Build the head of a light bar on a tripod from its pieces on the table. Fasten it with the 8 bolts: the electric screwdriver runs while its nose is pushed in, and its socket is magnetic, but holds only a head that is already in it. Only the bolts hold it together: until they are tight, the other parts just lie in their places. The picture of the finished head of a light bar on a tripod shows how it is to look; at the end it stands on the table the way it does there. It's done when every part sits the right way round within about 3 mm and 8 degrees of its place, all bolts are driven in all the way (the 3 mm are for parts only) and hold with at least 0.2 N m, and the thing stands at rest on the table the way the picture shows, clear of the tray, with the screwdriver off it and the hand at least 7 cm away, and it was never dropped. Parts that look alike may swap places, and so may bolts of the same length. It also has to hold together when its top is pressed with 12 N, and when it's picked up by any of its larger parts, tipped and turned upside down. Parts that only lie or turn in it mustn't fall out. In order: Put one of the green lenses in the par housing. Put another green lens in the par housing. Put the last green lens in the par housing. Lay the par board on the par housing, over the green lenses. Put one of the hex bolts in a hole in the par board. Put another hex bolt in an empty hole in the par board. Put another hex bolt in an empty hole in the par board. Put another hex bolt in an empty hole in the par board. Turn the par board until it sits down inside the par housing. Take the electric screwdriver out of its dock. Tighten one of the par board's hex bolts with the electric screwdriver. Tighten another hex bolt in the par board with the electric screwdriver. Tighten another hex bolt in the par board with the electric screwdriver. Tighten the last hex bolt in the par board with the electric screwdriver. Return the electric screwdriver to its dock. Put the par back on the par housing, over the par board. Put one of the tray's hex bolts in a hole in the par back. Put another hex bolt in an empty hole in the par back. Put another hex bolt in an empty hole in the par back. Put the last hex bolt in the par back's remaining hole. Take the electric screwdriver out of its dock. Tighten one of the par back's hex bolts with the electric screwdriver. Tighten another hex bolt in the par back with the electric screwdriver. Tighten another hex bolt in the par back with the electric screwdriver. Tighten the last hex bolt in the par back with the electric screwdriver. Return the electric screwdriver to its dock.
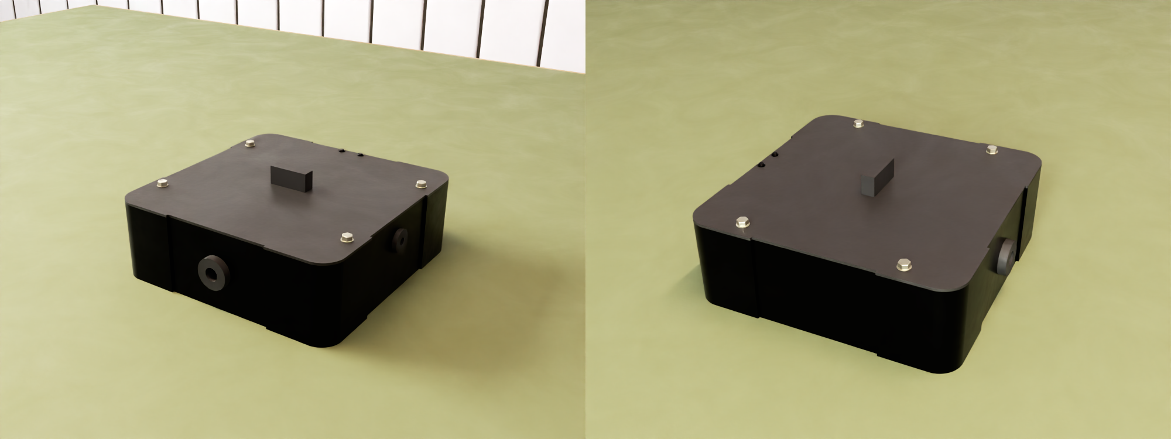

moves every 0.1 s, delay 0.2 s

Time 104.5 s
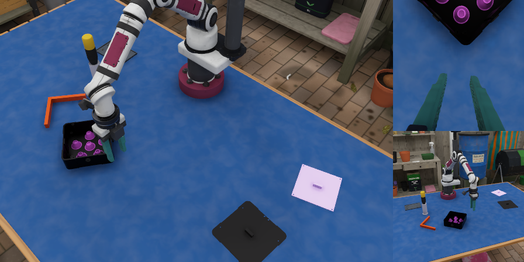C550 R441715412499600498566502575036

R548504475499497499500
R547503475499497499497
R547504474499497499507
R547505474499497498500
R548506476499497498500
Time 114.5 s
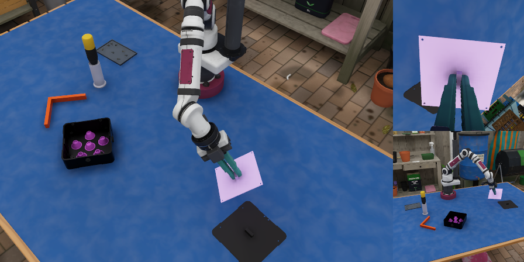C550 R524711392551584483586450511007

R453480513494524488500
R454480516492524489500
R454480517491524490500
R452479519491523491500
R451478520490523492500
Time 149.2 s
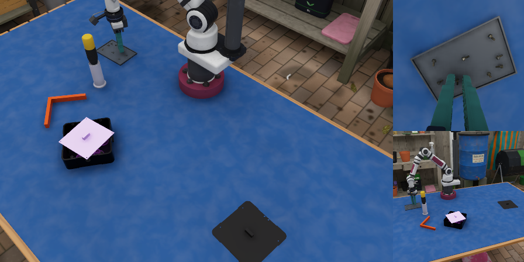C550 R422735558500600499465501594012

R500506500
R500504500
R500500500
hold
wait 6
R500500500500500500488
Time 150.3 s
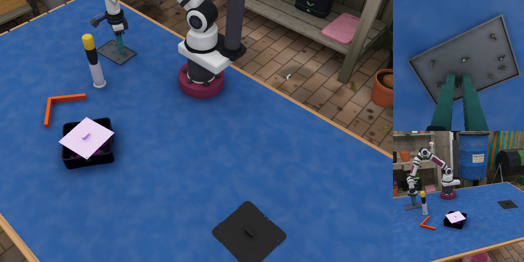C550 R422737558500600499465501594012

hold
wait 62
R500499500
R500493500
R499483499
R497470497500499501500
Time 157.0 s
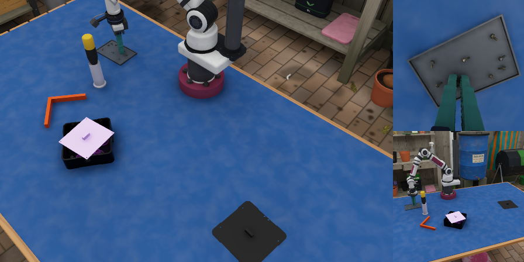C550 R422737558500600499465501594006

R496459495499498501500
R495452493498497502500
R495448492498497502500
R496446491498498502500
R497446491498498502500
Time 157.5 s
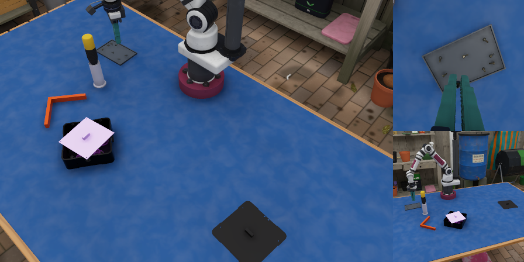C550 R421720556497600499462500593006

R497445490498497502500
R496446489498497502500
R493447486497496504500
R491449481497494505500
R489455469495492508500
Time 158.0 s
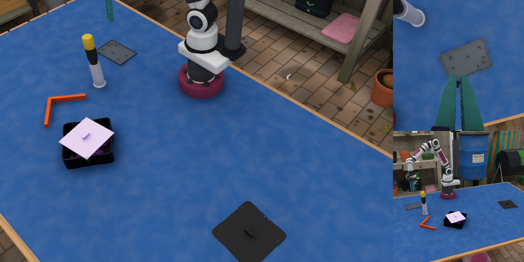C550 R419693551493600497458500591006

R488463458493490510500
R487475452491488512500
R487486450490486512500
R487494448489486512500
R489497447489487512500
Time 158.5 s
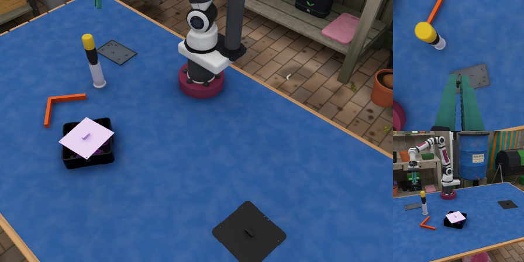C550 R414672535480597487445500584006

R492499447488487512500
R495500446487486512500
R498500446487486511500
R502499447487487510500
R505500447486487509500
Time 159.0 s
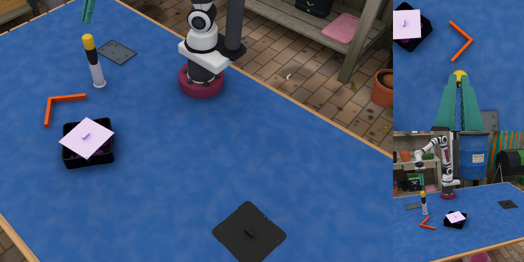C550 R410670511468588466429501570006

R507500447486486509500
R512500447486486509500
R516499447485486508500
R518500448485487507500
R519501449485487506500
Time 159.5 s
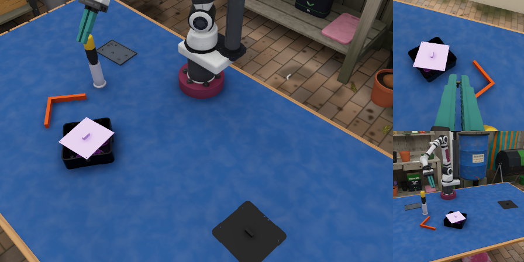C550 R413670482465571438413501550006

R520508450485486505500
R520515451484486504500
R519527456486488504500
R516537465488491503500
R513546474491493502500
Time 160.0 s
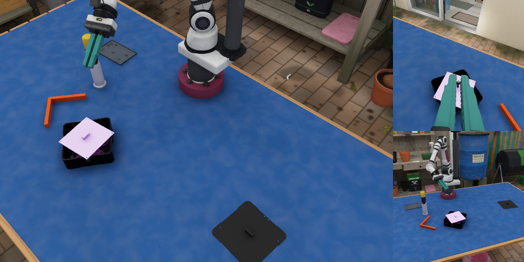C550 R422672459475552418405501530006

R511551480494495501500
R510554485496496501500
R509555489496496500500
R509553491497497500500
R510549491498497500500
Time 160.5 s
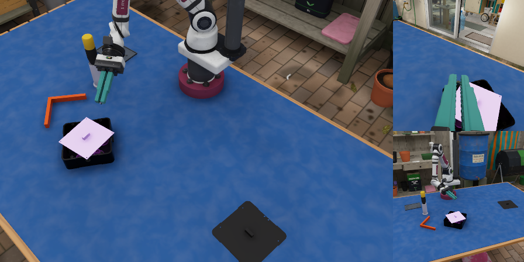C550 R430695443485535407401501516006

R507538493499498500500
R504527497499499500500
R501515500
hold
R500501500
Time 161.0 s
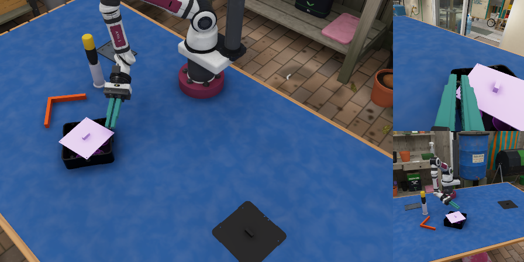C550 R433717439490530405401502511006

hold
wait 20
R499502499500500499500
R498504499499500498500
R499504499499500498500
R500502500
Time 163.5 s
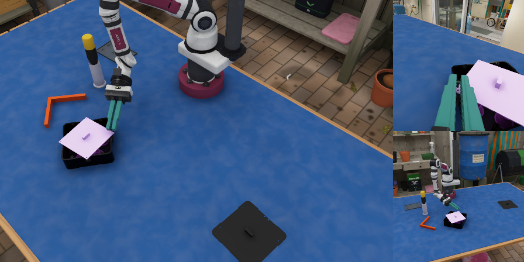C550 R433718439490530405401502511006

hold
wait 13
R500501500
R500502500
R500502500
hold
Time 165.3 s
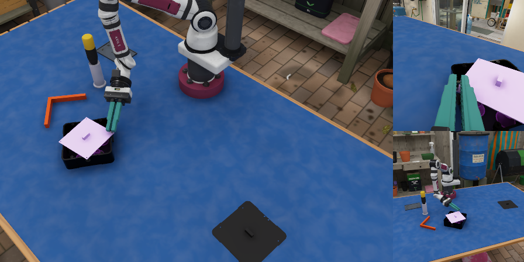C550 R433720439490529405401504511006

hold
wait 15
R500501500
hold
hold
hold
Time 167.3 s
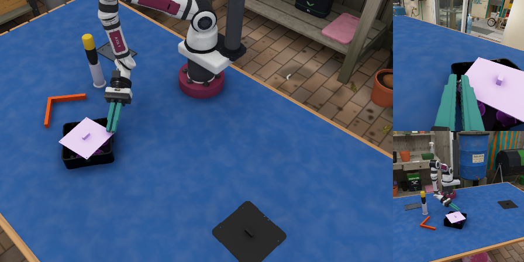C550 R433720439490529405401504511006

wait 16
R500501500
hold
R500501500
hold
hold
hold
hold
hold
hold
hold
hold
hold
hold
hold
hold
hold
R500501500
hold
R500501500
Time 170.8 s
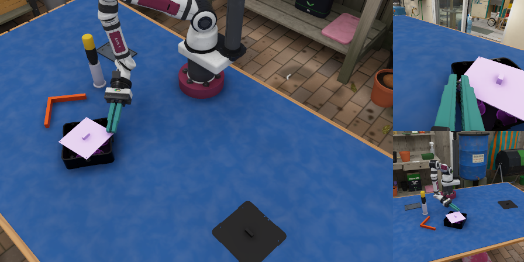C550 R433721439490529405401504511006

hold
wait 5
R500500500500500500514
R500500500500500500506
hold
hold
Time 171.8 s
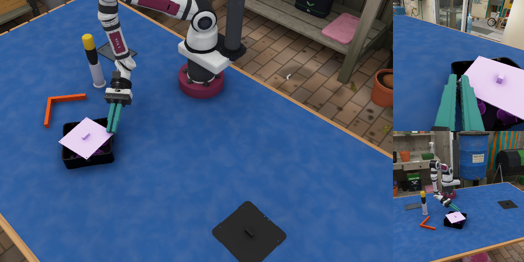C550 R433721439490529405401504511010

hold
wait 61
R499496500
R499488501
R498477502501499500500
R496465504502498500500
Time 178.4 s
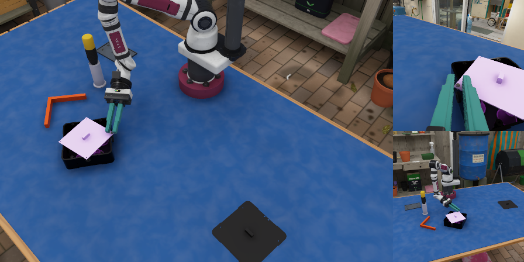C550 R433721439490529405401504511012

R493456507503498499500
R492450509503497499500
R491448510503497499504
R491447511503496500500
R490448514504496500500
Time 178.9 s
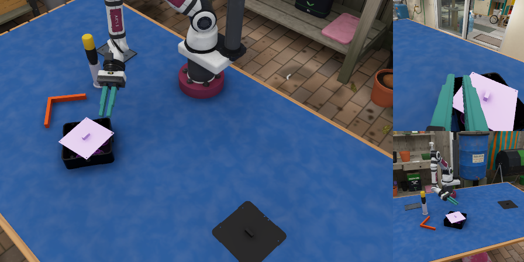C550 R431705441492533406401504510012

R488450519506495499500
R485455526508493499500
R482463533511490499500
R481474540513489500500
R481487545514489501500
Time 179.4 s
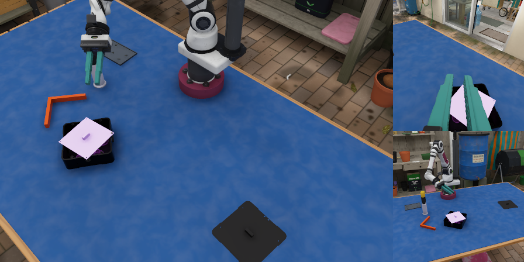C550 R425677450501543410400504501016

R481496548515488501505
R480499549516488501500
R481500549516488502503
R482500550515488504500
R485500550515487505500
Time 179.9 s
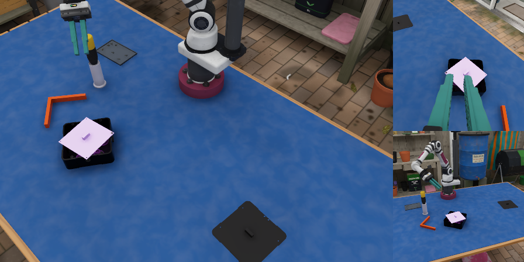C550 R416670471515562423401505485016

R488500551515487505500
R492501551515488505500
R496502552515488506500
R500503552515487507500
R503502552514487508500
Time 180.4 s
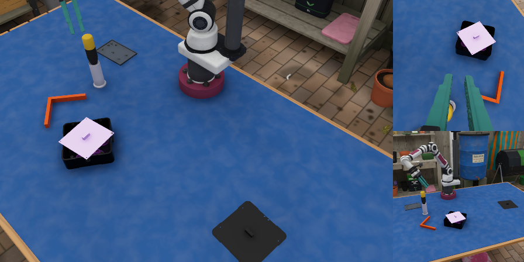C550 R408669498524582448407504464019

R505502552514487508505
R506503553514487508500
R507507552513487509500
R507514551512487510500
R506525547512487509500
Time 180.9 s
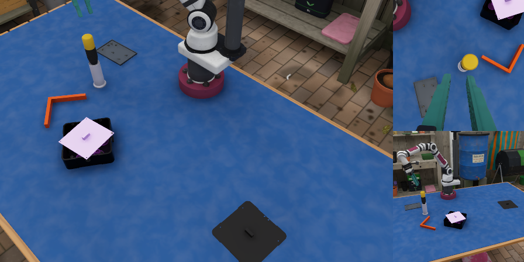C550 R410670525520595474416503445024

R505538540510489508500
R505547530508492507503
R505551522506495505500
R504552516504496503496
R503554514503497503500
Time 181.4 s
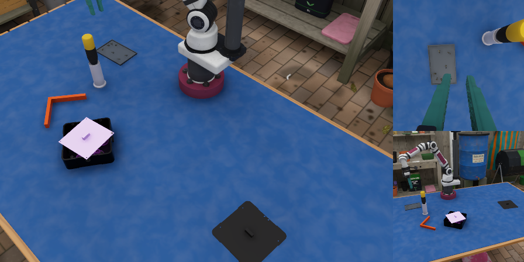C550 R413685546508599493428501431026

R503556513503497503500
R505557511503497503500
R506555509502497503500
R506552507502497503500
R505544505502498502500
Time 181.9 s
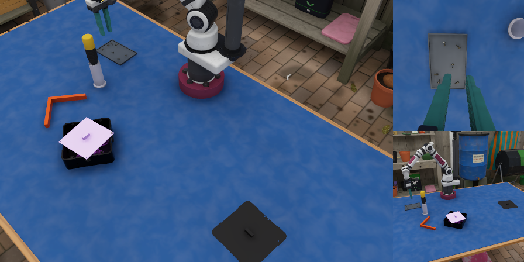C550 R414713554503600498432501427022

R504533503502499502500
R502521501
R501510500
hold
hold
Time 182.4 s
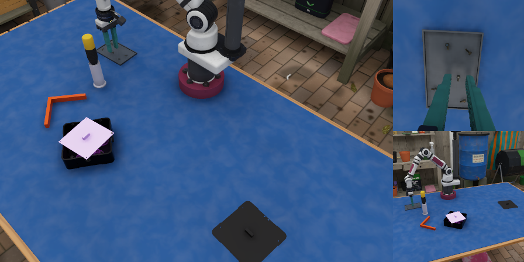C550 R417732556500600501434501425022

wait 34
R500500500500499500489
R500502500
R501503500500498500500
R501504500
R500505500
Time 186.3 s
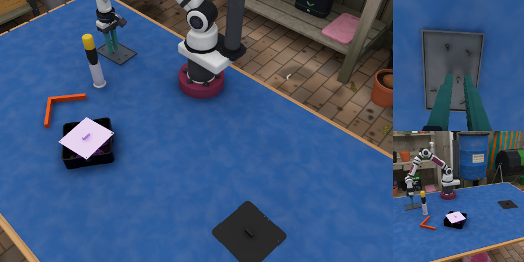C550 R417733556500600501435501424011

R500506500
R500505500
R500505500
R500504500
R500504500
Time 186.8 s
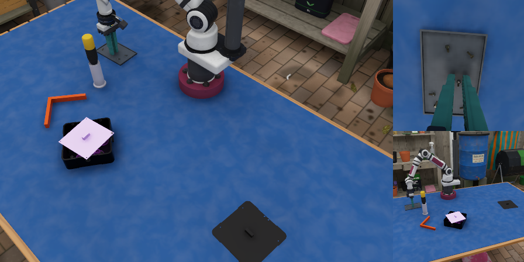C550 R417736556500600501436501423011

R500503500
R500500500
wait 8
R500500499
hold
hold
hold
